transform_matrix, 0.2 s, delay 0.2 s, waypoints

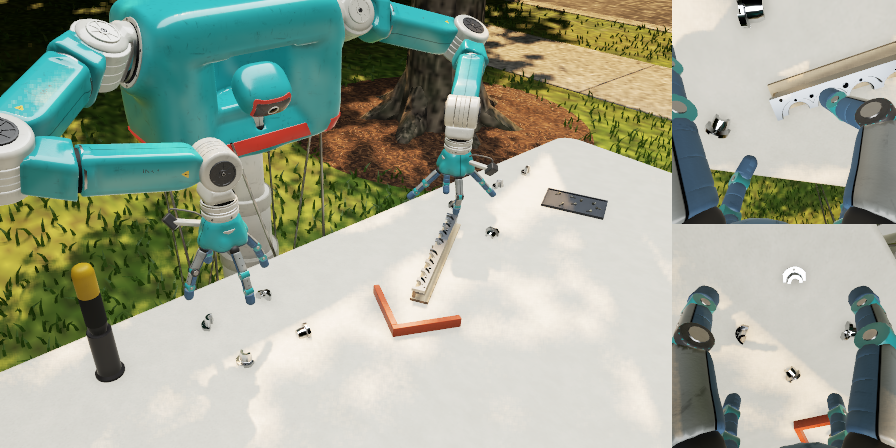R 331 -221 128, 0 0 -100, 0 100 0, 126, tips 0 -73 123, 72 0 123, 0 72 123, -72 0 123. L 317 365 73, 0 0 -100, 83 -56 0, 79, tips 0 47 123, 96 0 109, 0 -46 123, -96 0 109. Base. Camera 1071 -571 734, -67 53 -53, 62 79 0
right matrix: -1.000 -0.005 0.003 0.331 -0.005 1.000 0.000 -0.221 -0.003 0.000 -1.000 0.128; gripper: 0.126; thumb: 0.000 -0.073 0.123; index: 0.072 0.000 0.123; middle: 0.000 0.072 0.123; ring: -0.072 0.000 0.123
left matrix: 0.561 0.828 -0.003 0.317 0.828 -0.561 0.003 0.365 0.001 -0.004 -1.000 0.073; gripper: 0.079; thumb: 0.000 0.047 0.123; index: 0.096 0.000 0.109; middle: 0.000 -0.046 0.123; ring: -0.096 0.000 0.109
base: 0.000 0.000 0.000

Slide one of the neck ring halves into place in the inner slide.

right matrix: -1.000 -0.002 0.005 0.331 -0.002 1.000 0.000 -0.221 -0.005 0.000 -1.000 0.129
left matrix: 0.950 0.312 -0.006 0.288 0.312 -0.950 -0.001 0.407 -0.006 -0.001 -1.000 0.070; gripper: 0.058; thumb: 0.000 0.036 0.116; middle: 0.000 -0.033 0.114
